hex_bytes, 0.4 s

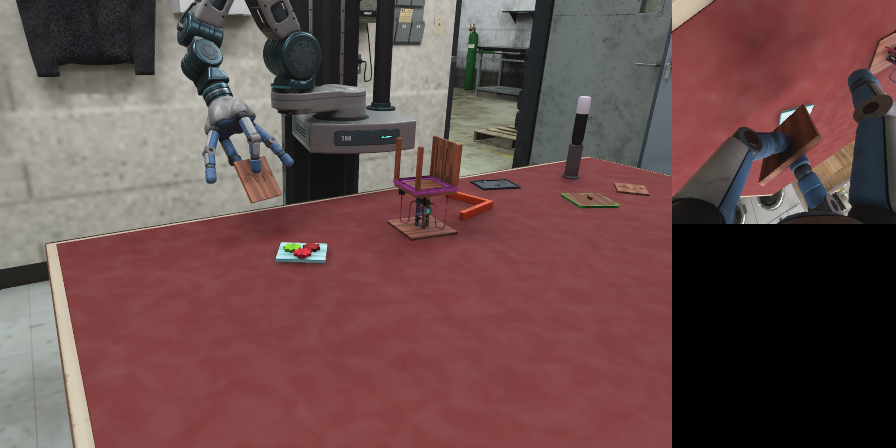R -171 276 1043, 44 78 -44, 55 -62 -55, 0, tips 0 -5 157, 97 0 156, 0 14 158, -97 0 156. Base. Camera 1169, 1 36 93, 100 -2 0

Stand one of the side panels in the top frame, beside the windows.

9B4B037349927CC8D1FFF800800800800800800800800800800800800800800800
